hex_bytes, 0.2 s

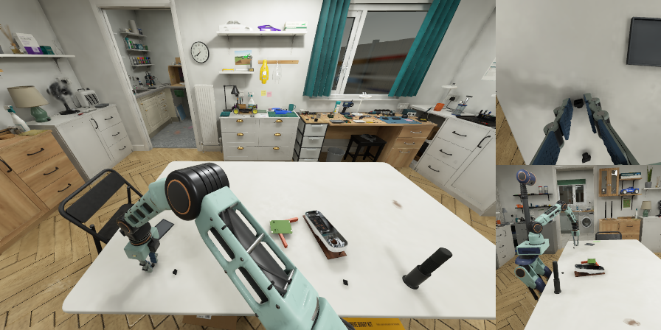R -392 700 345, -13 99 1, 10 0 100, 25. Base. Head 1 33. Camera 725, 0 54 84, 100 0 0

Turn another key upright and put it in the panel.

7FA802816800800800D1D800800800800800
